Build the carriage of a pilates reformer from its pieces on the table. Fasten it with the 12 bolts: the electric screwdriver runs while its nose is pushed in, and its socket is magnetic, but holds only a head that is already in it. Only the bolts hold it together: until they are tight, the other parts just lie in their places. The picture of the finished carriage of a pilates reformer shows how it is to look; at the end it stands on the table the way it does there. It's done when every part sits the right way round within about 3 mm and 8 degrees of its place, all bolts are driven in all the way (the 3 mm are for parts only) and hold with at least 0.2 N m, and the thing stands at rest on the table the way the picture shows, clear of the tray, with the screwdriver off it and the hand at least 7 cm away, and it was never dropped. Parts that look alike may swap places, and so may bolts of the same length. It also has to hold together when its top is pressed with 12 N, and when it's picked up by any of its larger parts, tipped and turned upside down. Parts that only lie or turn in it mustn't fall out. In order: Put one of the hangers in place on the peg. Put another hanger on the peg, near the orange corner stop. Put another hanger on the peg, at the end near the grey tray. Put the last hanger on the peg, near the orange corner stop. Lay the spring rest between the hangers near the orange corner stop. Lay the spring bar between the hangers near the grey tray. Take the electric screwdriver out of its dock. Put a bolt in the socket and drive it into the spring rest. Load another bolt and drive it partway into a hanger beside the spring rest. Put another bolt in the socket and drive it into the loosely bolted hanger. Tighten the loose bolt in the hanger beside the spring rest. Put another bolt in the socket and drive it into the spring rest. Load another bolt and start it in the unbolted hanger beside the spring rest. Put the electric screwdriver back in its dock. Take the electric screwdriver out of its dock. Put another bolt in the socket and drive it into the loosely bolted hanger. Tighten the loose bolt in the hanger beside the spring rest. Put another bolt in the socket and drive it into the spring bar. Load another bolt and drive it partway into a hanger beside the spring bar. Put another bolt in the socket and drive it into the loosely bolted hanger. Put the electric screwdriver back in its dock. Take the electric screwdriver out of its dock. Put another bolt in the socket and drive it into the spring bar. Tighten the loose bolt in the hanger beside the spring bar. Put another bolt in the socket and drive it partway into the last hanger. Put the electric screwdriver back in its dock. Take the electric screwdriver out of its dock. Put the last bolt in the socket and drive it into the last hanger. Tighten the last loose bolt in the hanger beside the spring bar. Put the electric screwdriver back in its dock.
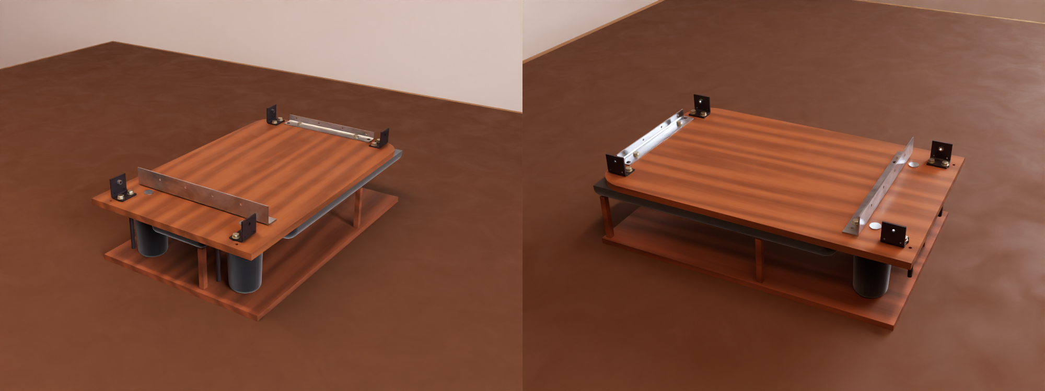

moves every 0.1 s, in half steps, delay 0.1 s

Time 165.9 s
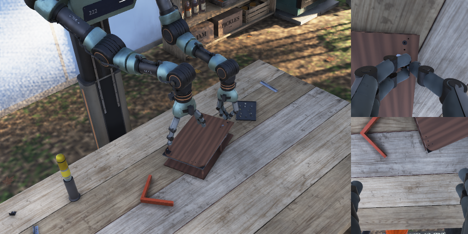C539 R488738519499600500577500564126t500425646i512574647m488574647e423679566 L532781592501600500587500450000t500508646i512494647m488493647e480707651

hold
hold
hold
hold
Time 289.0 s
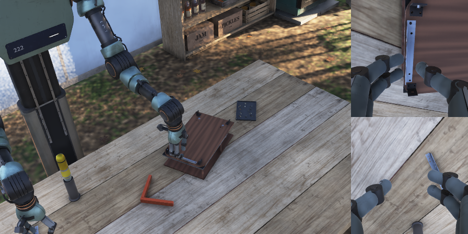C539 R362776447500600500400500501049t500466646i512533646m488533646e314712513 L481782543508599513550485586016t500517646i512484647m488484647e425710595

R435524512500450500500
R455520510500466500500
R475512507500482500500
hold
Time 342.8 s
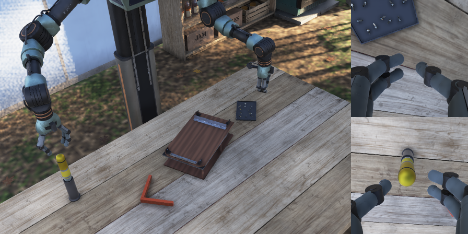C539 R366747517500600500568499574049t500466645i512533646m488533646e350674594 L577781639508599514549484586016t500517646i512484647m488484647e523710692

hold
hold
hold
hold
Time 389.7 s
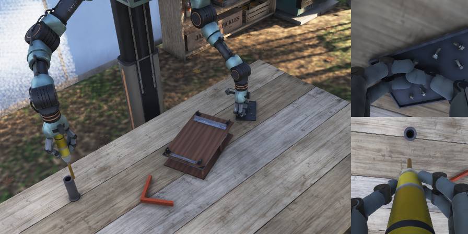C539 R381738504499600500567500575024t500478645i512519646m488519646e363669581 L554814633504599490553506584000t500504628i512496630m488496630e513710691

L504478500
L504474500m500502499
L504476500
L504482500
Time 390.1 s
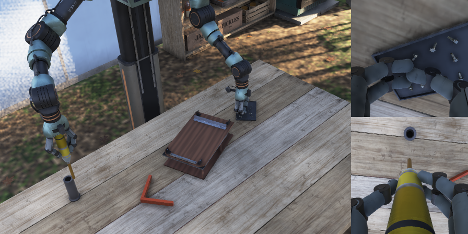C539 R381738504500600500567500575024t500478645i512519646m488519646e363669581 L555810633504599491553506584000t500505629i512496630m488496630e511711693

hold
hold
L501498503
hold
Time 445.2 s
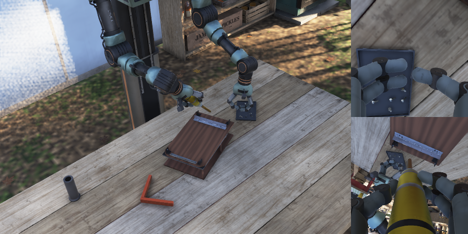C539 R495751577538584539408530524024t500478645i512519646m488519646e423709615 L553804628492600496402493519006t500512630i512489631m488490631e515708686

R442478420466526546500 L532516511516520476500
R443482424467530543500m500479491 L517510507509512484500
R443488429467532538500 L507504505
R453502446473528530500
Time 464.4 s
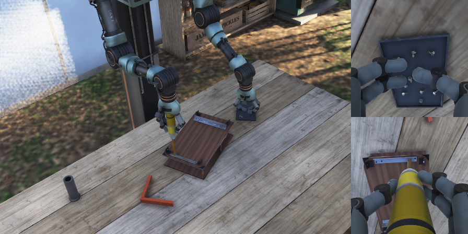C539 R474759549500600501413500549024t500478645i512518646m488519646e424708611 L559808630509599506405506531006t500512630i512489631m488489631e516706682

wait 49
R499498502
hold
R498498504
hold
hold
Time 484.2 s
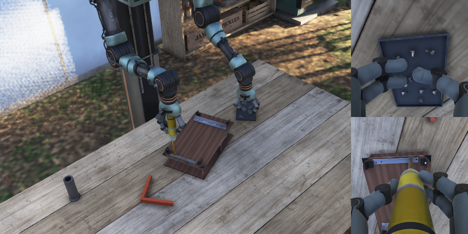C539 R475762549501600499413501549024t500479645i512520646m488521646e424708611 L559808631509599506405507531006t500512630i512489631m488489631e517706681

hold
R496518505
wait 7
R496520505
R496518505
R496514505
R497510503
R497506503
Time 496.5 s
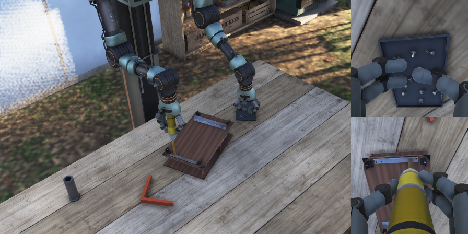C539 R475760550501600499413501549024t500479645i512519646m488520646e424708612 L559808630509599506405506531006t500512630i512489631m488489631e516706682

R498490504 L501496513498486499500
R498484504 L503496525496474498500
R498480504 L503496536495462496500
R498472504 L504496543495454496500
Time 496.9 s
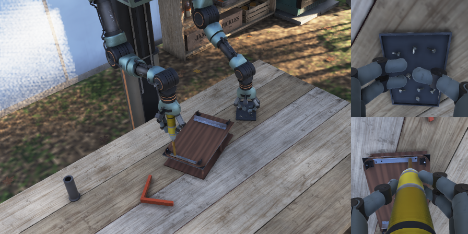C539 R475759550501600500413501549024t500479645i512519646m488520646e423709612 L560807634509599506402508517006t500512630i512489631m488489631e514709687

R499464502 L503498545495452496500
R499460502 L506502539495456496500
R499462502 L505504526497470497500
R500468500 L503504514499482497500
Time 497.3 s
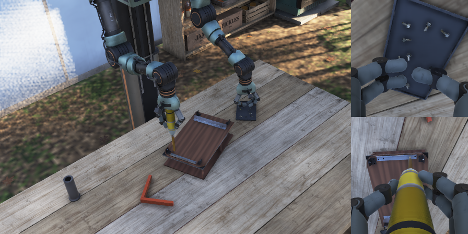C539 R474752550501600500413501549024t500479645i512519646m488520646e424708611 L561808642510599505402511483006t500512630i512489631m488489631e513711694

R499482502 L500502506498492499500
hold
hold
hold
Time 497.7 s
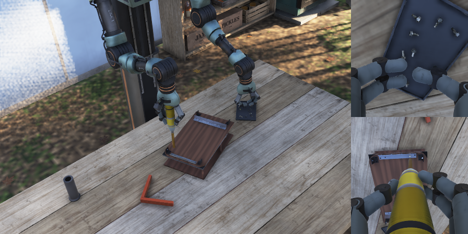C539 R474749550501600500413501549024t500479645i512519646m488520646e424708610 L561808643510599505403511478006t500512630i512489631m488489631e513711694

hold
hold
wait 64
L501502498500502500500
L501512492500508500500
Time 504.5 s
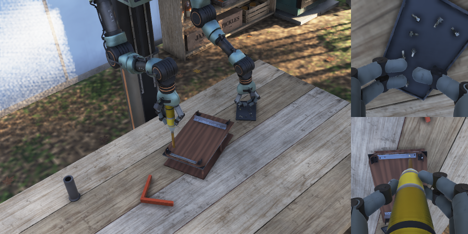C539 R474749550501600500413501549024t500479645i512519646m488520646e424708610 L562809643510599505403511478006t500512630i512489631m488489631e513710694

L500520489500510500500
L499520493500508500500
L499514497
L499512502
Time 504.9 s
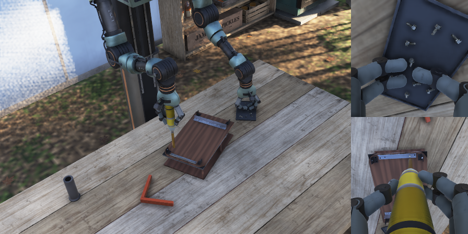C539 R474750550501600500413501549024t500479645i512519646m488520646e424708610 L562813641510599505402511484006t500512630i512489631m488489631e516709689

L498508504t500495500i500505500m500505500
hold
Ri500481492 Li500505500m500505500
Lt500501500i500501499m500501499
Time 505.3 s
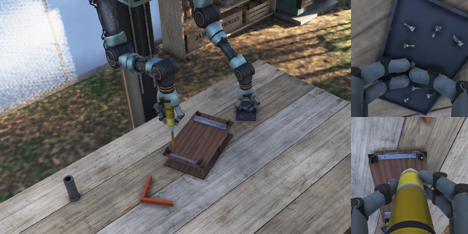C539 R474749550501600500413501549024t500479645i512519646m488520646e424708610 L562814641510599504402511484000t500507629i512493631m488494631e517709689

Lt500499499i500502499m500502499
L499500502t500497498i500503498m500503498
Lt500495498i500504498m500504498
Lt500497498
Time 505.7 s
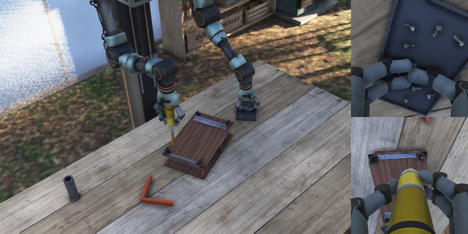C539 R474750550501600500413501549024t500479645i512519646m488520646e424708610 L562814641510599505402511484000t500506628i512496629m488496629e517709689

Lt500499500i500501500m500501500
Lm500501500
hold
Li500501500
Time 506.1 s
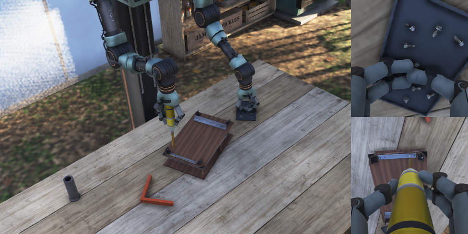C539 R474749550501600500413501549024t500479645i512519646m488520646e424708610 L562814641510599505402511484000t500505628i512496629m488496630e517709688

hold
Lm500502499
hold
L499494502
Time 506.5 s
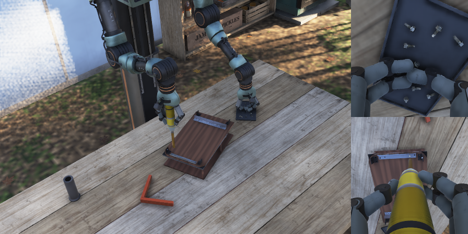C539 R474749550501600500413501549024t500479645i512519646m488520646e424708610 L562814641510599505402511484000t500505628i512496630m488496630e517709689

L499490502
L498482504
L497476507
L498474510
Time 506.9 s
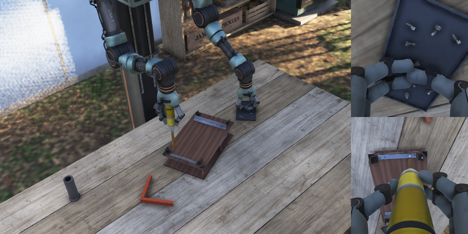C539 R474750550501600500413501549024t500479645i512519646m488520646e424708610 L562811641510599504402511484000t500505628i512496630m488496630e515710691

L498476510
L500482506
hold
hold
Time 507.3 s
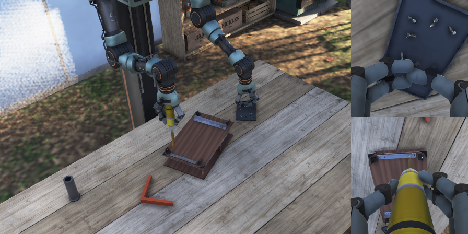C539 R474749550501600500413501549024t500479645i512519646m488520646e424708610 L561808643510599504402511484000t500505628i512496630m488496630e513711694

hold
hold
hold
hold
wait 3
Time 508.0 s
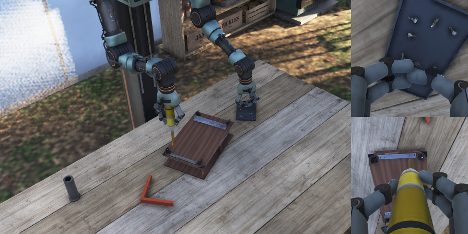C539 R474749550501600500413501549024t500479645i512519646m488520646e424708610 L562808643510599505402511484000t500505628i512496630m488496630e513711694

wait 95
R500494504500498500500 L496496500
R507490514504492495500 L485490494494500508500
R515488526509482489500 L471480481489502517500
R527494544515472478500 L455470468480504527500
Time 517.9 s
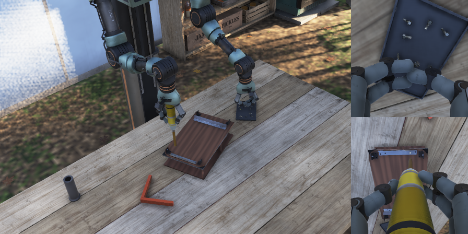C539 R476749553505600504410503543024t500479645i512519646m488520646e424708611 L558806640504600501401504484000t500505628i512496630m488496630e512711695

R538504559522462468500 L438462455475506535500
R545508568522460462500 L435456447470508537500
R547508574522460457500 L436450441467510538500
R550506579522462453500 L443446444466510536500
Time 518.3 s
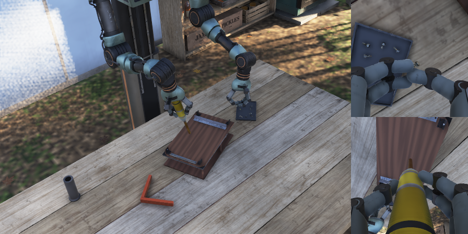C539 R487750567527593524404524518024t500479645i512519646m488520646e421710614 L544797629477595481403475492000t500505628i512496630m488496630e511711697

R552506584522466451500 L450446449467510532500
R553506587520472447500 L461458464473510523500
R551508586518476445500 L473472476481508516500
R547520574514484450500 L485486489490504509500
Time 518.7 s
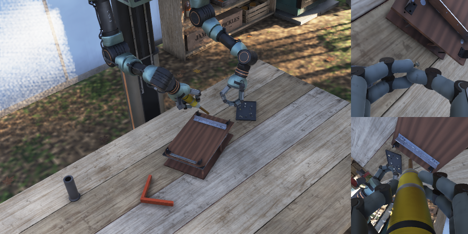C539 R499752586552573545418557503024t500479645i512519646m488520646e418711621 L535788620459584465409458505000t500505628i512496630m488496630e512711698

R543532563511490457500
R530534543507496473500
R518530525503500486500
R508516512
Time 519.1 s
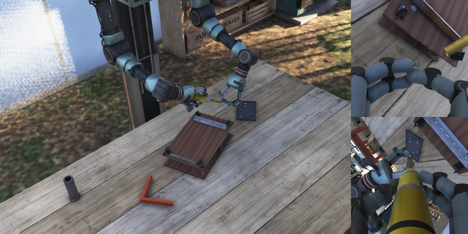C539 R506759595564557551432573503024t500479645i512519646m488520646e419712626 L535787619457583464410457506000t500505628i512496630m488496630e512711697

hold
hold
hold
hold
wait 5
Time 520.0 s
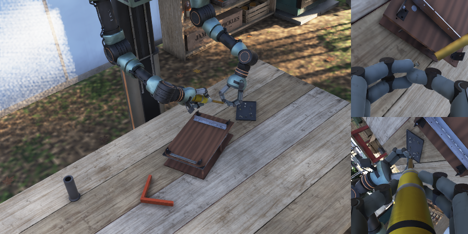C539 R507760596565557551432574504024t500479645i512519646m488520646e419712626 L535787619458583464410457506000t500505628i512496630m488496630e512711697

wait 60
R506502502
R513510505
R514510508
R511508509
L499496502
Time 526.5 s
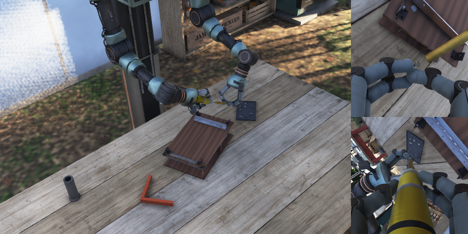C539 R509762597565557551432574504024t500479645i512519646m488520646e422712626 L535787619458583464410457506000t500505628i512496630m488496630e512711697

hold
hold
hold
hold
hold
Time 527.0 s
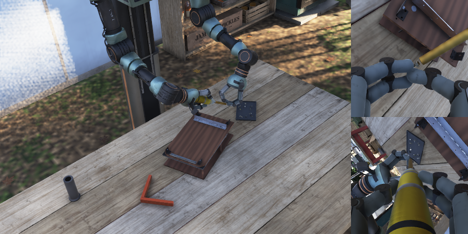C539 R510763597565557551432574504024t500479645i512519646m488520646e422712626 L535787619458583464410457506000t500505628i512496630m488496630e512711698

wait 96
R499498502
R502498501
hold
R502496501
hold
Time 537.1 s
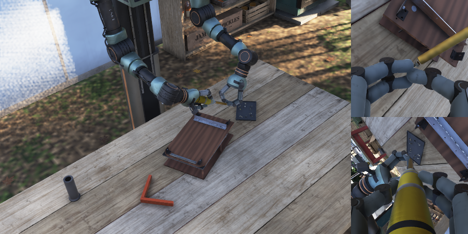C539 R510763597565557551432574504024t500479645i512519646m488520646e422712626 L535787619458583464410457506000t500505628i512496630m488496630e512711698

R500498504
R500500504496496498500
R500500504489490491500
R500498504483484484500
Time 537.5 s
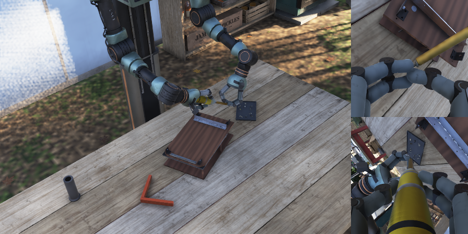C539 R511763597564557551433574502024t500479645i512519646m488520646e423712626 L535787619458583464410457506000t500505628i512496630m488496630e512711698

R500500504479480483500
R502500505479480483500
R502498505479480483500
R500498504478480480500
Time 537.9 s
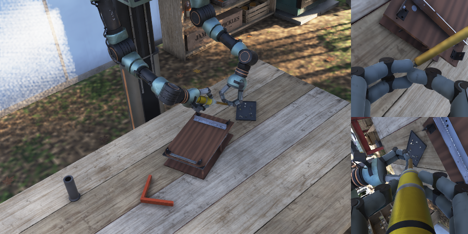C539 R511764598564557552445581480024t500479645i512519646m488520646e424711626 L535787619458583464410457506000t500506628i512496630m488496630e512711698

R500498504478480480500
R500500504479480483500
R500498504479480483500
R499498502484486487500
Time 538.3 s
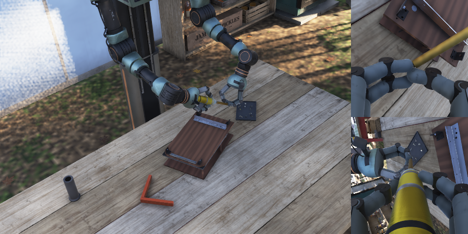C539 R511764598564556552461582458024t500479645i512519646m488520646e424711626 L535787619458583464410457506000t500506628i512495630m488496630e512711698

R499498502502502501500 L497498501
R499496502518516514500
R499496502525522519500
R499496502525522519500
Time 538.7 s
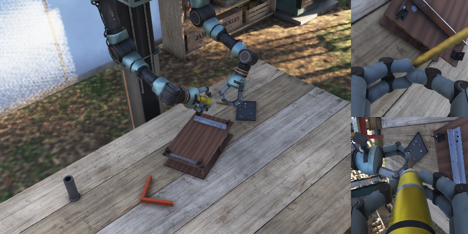C539 R511764598564557552457582463024t500479645i512519646m488520646e424711626 L535787619457583464410457506000t500506628i512496630m488496630e512711698

R499498502525524519500
R501498503525522519500
R501496503523522518500 Li500502499
R499496502524522521500
